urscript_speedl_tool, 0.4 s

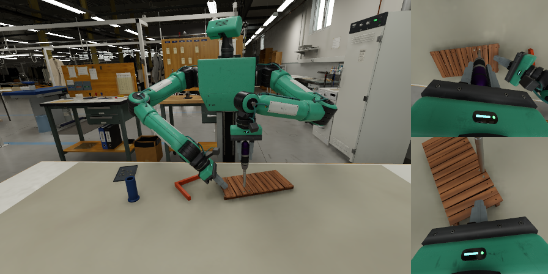R 62 478 726, 67 74 -6, -10 0 -100, 0. L 140 332 699, 1 100 0, -100 1 9, 29. Base. Camera 515, -1 33 94, 100 4 0

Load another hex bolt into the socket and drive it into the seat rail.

speedl(in_tool([0.033, -0.003, -0.082, -0.01, 0.00, 0.09]), a=5) # right
rq_move(247) # right
speedl(in_tool([0.001, -0.001, -0.053, 0.00, 0.00, 0.00]), a=5) # left
rq_move(254) # left
set_base([0.000, 0.000, 0.000])
